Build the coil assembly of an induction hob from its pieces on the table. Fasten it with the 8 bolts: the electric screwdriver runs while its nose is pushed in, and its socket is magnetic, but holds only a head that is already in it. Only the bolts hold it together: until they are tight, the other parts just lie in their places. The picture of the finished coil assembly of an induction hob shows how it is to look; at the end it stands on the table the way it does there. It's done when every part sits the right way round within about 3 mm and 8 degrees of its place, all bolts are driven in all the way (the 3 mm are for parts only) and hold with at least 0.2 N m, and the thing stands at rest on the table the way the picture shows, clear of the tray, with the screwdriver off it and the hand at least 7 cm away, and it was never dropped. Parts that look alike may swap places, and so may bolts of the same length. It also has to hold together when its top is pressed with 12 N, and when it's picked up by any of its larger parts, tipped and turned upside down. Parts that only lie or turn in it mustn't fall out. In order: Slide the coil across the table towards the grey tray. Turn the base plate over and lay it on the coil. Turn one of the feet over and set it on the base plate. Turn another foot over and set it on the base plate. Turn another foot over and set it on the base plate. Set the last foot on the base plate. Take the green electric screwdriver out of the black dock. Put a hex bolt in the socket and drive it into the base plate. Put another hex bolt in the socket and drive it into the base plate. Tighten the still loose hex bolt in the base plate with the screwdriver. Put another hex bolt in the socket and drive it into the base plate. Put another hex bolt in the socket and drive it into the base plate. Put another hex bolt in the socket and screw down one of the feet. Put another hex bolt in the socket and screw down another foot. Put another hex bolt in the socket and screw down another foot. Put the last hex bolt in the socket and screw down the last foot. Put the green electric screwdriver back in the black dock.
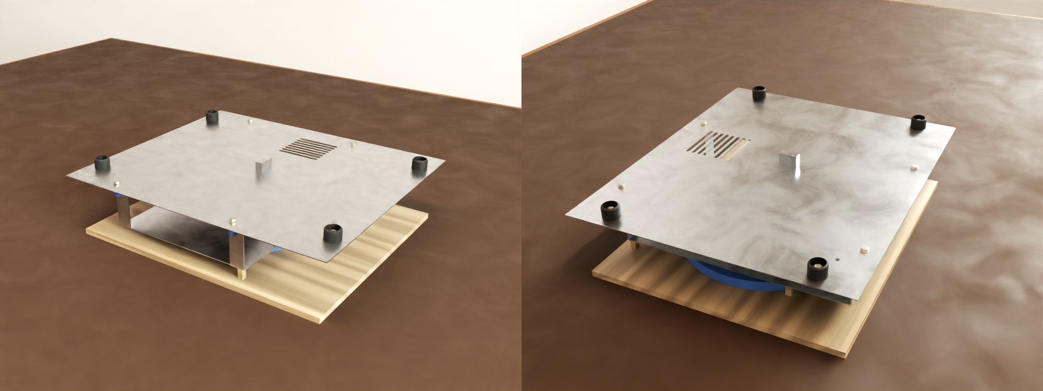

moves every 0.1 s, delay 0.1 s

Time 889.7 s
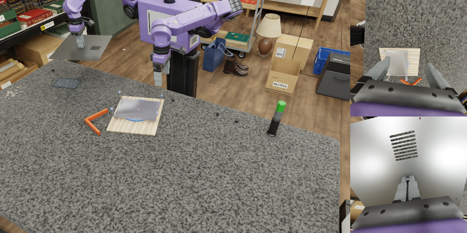C541 R375673592500600500495500400008e434574634 L491663497500600501471501404094e563598539

hold
hold
R502498499 L502500501
hold
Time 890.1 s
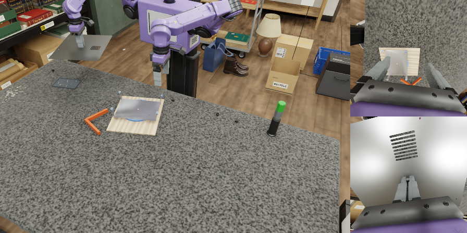C541 R375673592500600500495500400008e433574634 L491663497500600501471501404094e563598539

R500499500 L500500500
hold
hold
R500499501
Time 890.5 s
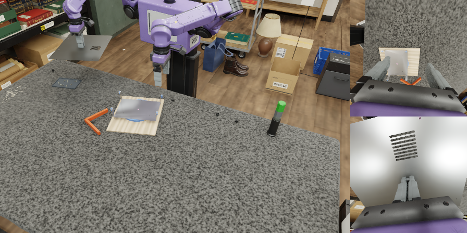C541 R375673592500600500495500400008e433574634 L491663496500600501471501404094e563598539

hold
hold
hold
hold
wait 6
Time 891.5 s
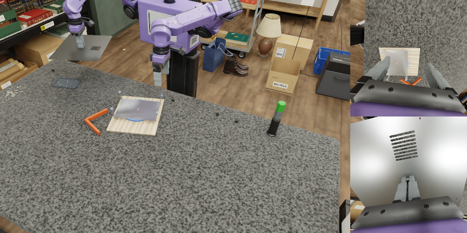C541 R375673592500600500495500400008e433574634 L491663496500600501471501404094e563598539

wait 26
R504497496
R509497489
R516496479500501500500
R522496471
R527495463500502500500
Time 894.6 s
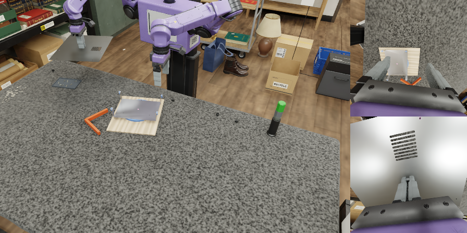C541 R377673589500600500494500400008e435575632 L491663497500600501471501404094e563598539

R532495456
R534496452500502500500e505505488
R534497451e496505491
R531498454499502500500e490505493
